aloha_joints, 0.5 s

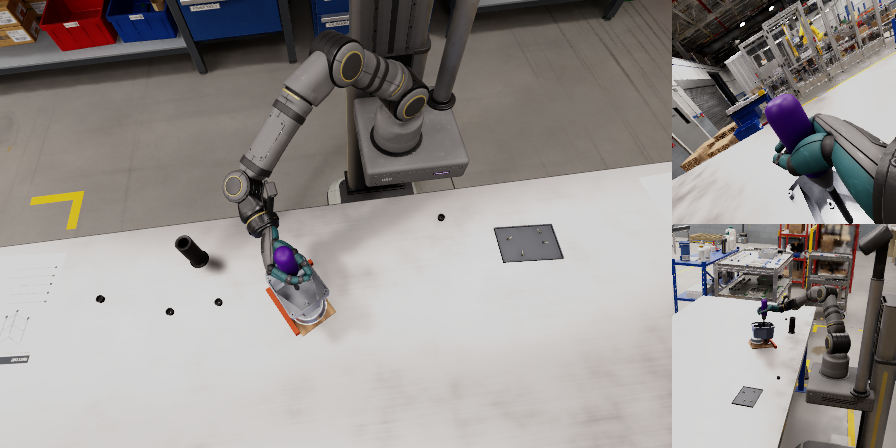R joints 67 38 17 85 76 68 -36, 505 -270 210, 45 85 -26, 88 -47 -3, 0, tips 13 39 103, 18 52 103, 4 41 103. Torso joints 431. Base. Camera 752 -216 870, -46 1 -89, 11 99 -4
[1.176, 0.658, 0.291, 1.479, 1.330, 1.190, -0.627, 0.00, 0.013, 0.039, 0.103, 0.018, 0.052, 0.103, 0.004, 0.041, 0.103, 0.431, 0.000, 0.000, 0.000]

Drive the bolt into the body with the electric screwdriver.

[1.176, 0.648, 0.294, 1.495, 1.335, 1.186, -0.634, 0.00, 0.011, 0.044, 0.101, 0.018, 0.051, 0.103, 0.004, 0.038, 0.102, 0.432, 0.000, 0.000, 0.000]
